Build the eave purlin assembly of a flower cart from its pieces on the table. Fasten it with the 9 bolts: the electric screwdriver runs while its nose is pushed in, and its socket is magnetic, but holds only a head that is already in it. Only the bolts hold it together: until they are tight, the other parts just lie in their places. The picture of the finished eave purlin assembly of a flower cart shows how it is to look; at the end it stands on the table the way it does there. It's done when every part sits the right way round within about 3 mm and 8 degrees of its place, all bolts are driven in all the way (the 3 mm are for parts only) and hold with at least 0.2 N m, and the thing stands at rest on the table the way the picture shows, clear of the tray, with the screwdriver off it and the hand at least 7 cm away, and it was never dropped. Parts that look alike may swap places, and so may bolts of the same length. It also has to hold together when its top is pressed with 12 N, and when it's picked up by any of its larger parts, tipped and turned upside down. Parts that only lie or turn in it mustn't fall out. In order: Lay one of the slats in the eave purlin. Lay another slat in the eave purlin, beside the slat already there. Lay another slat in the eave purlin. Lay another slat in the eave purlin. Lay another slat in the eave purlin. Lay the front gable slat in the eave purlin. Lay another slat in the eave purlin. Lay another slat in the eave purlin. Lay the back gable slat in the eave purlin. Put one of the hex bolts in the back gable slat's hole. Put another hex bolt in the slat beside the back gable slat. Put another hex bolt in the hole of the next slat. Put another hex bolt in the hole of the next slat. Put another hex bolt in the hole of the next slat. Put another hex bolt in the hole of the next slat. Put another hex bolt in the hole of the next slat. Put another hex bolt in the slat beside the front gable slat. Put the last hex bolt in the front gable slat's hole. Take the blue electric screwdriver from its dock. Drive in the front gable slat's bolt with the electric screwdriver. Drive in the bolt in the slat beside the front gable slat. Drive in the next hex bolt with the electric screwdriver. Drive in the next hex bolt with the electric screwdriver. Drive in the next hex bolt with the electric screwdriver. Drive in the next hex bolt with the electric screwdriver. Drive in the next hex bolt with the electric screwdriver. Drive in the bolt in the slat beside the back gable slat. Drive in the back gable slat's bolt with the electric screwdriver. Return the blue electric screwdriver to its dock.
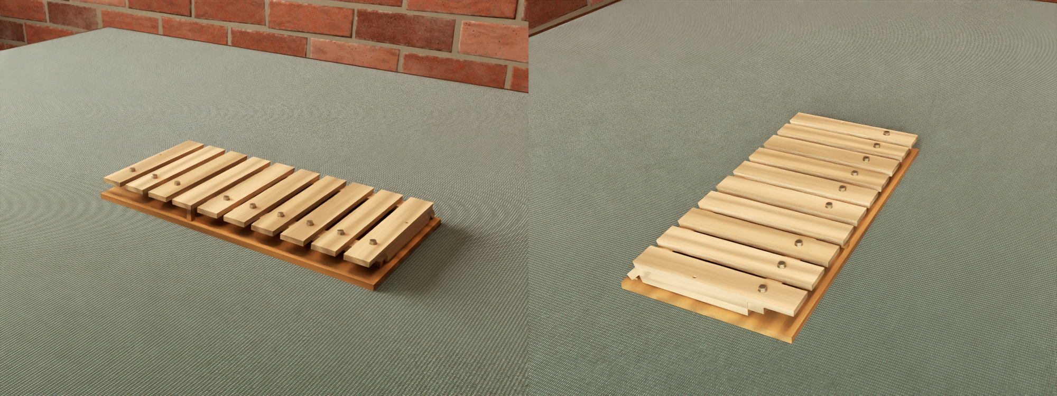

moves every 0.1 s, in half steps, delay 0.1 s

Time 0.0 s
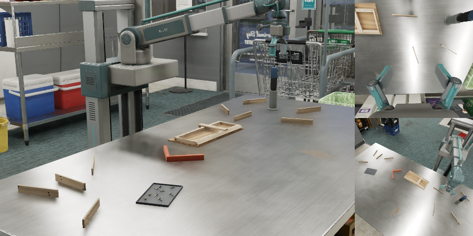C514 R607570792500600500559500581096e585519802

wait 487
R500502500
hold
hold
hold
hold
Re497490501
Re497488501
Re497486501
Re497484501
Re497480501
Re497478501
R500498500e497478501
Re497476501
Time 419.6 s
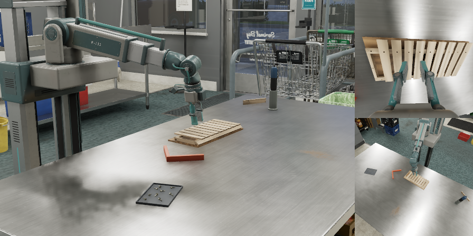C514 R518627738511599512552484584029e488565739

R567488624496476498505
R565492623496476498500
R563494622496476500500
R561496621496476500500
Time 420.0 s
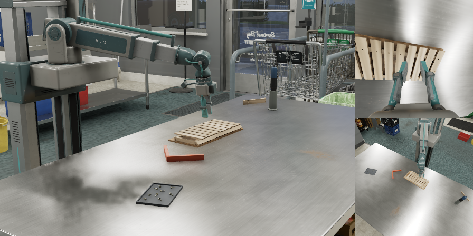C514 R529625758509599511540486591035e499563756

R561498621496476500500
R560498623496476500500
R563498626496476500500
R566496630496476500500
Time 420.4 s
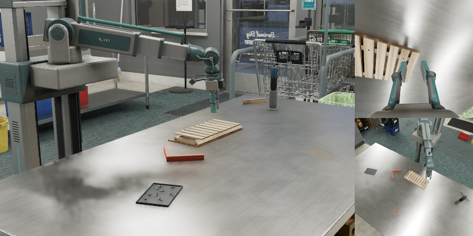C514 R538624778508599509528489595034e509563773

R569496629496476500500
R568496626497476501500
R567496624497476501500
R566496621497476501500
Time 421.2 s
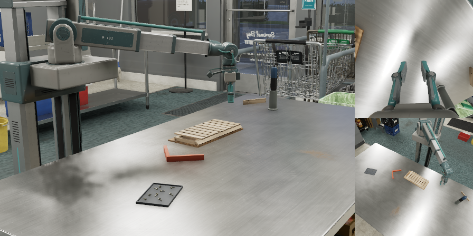C514 R560623818505600506502494600034e533563809

R560498629496476500500
R562502628496476503500
R566504630496476503500
R566506630496476503500
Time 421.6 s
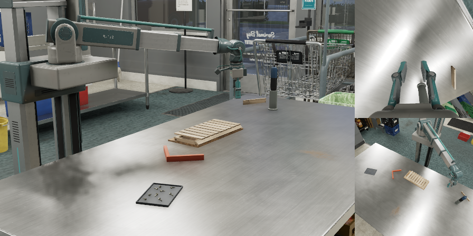C514 R570622839504600503488497599034e544562829

R566506630497476501500
R565506627497476501500
R565508623497476501500
R562512610496478503500
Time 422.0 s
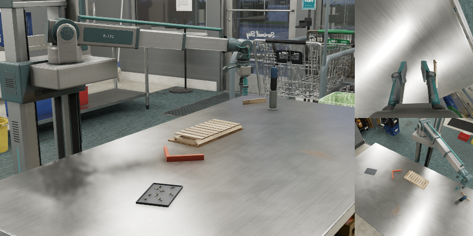C514 R580623860502600502475499597034e556563849

R554514600498480504500
R545516582499484502500
R532516567499488502500
R521514544500492500500
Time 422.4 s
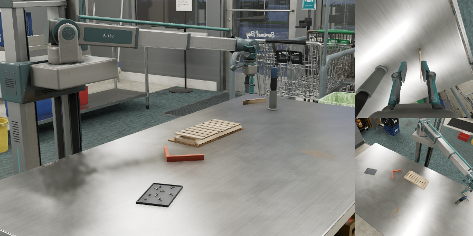C514 R589625876500600500464500593034e567565865

R510512525
R504508511
hold
hold
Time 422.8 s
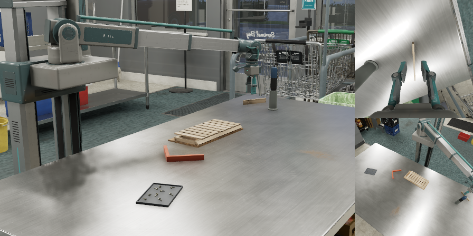C514 R592627882500600500461500592034e570567871

hold
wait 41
R502502501500500500483
R507506503
R514512507
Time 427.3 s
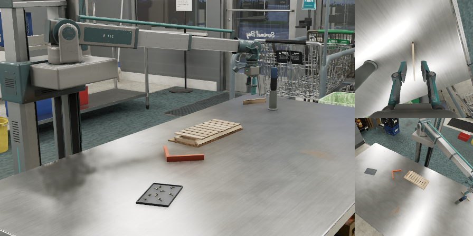C514 R592628882500600500461500592031e570567871

R521516508
R523520507
R523520507
R522524506
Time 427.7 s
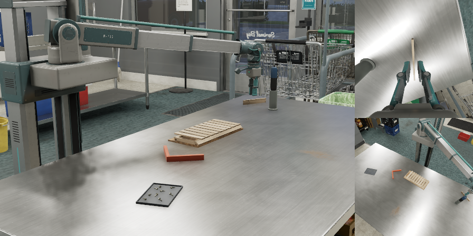C514 R595630883500600500461500592017e573570872

R514528503
R507532499
R502532496
R503526495
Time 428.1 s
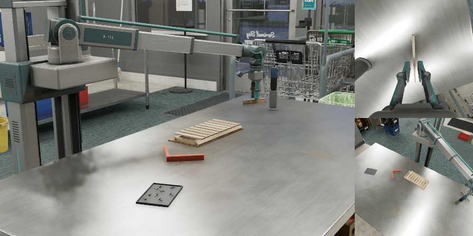C514 R598635884500600500461500592017e575573873

R503518493
R504512491
R504506491
R504504491
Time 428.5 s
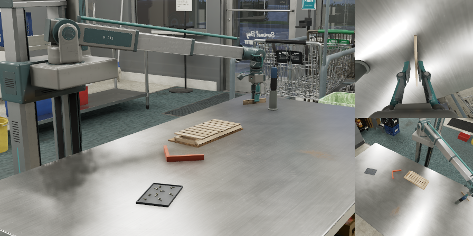C514 R598638883500600500461500592017e576577872

R503502493
R503504495
hold
R501504498500500500521
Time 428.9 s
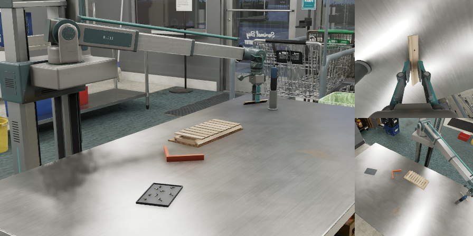C514 R599638881500600500461500592017e576577871

hold
R500502500
hold
hold
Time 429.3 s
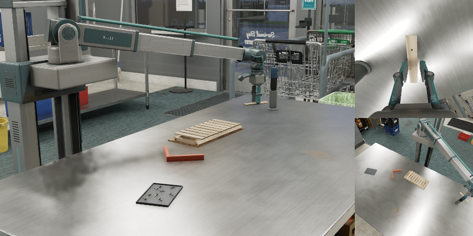C514 R599639881500600500461500592036e576578870

hold
R500502500
R500506500
R500510500
R501512498
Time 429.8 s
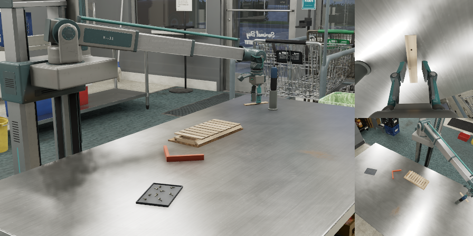C514 R599639881500600500461500592038e576578870

R504512497
hold
hold
R500502500500500500482
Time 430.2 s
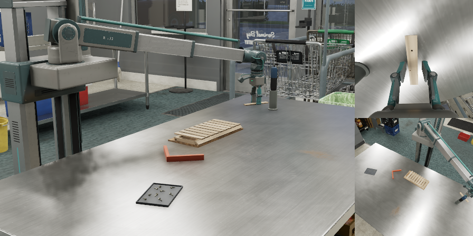C514 R599641881500600500461500592038e577580870

R498500499
hold
hold
hold
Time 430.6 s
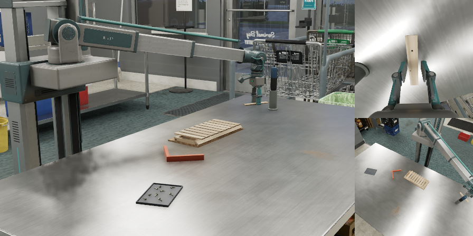C514 R599641881500600500461500592027e577580870

hold
hold
R500500500500500500496
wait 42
R499494497
R497480492
R488466474500504500500
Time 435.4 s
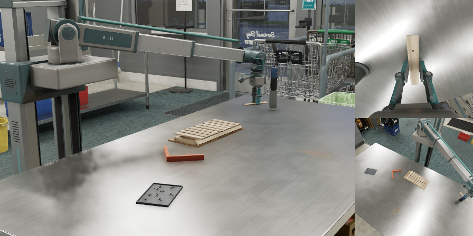C514 R599641881500600500461500592023e577580870

R473460447501510498500
R455462418503516499500
R438466399504520497500
R429472390503520499500
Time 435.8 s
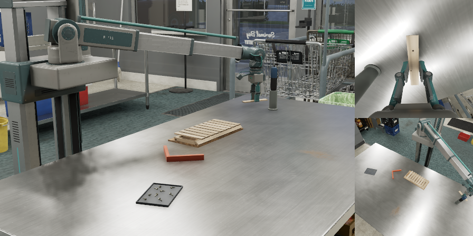C514 R596635874501600500465500593023e573574863

R425478384503522499500
R426484382503522499500
R432488380503522499500
R435490382503522499500
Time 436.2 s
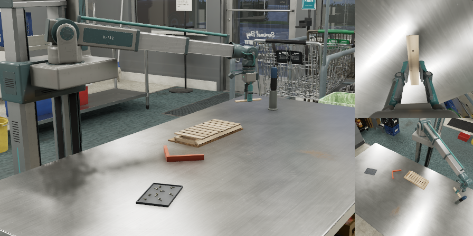C514 R584631856502600502476498597023e560571846

R437492383503522499500
R436494384504522497500
R434494379504522497500
R432494378503522499500
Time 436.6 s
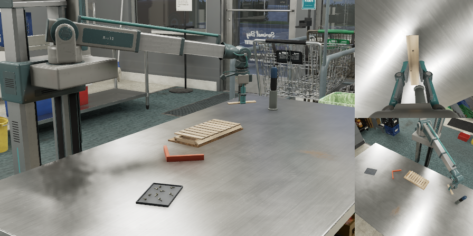C514 R574630837503600504488496599023e548569827

R432494376503524499500
R431494377503524499500
R428494378503522499500
R429494381503522499500
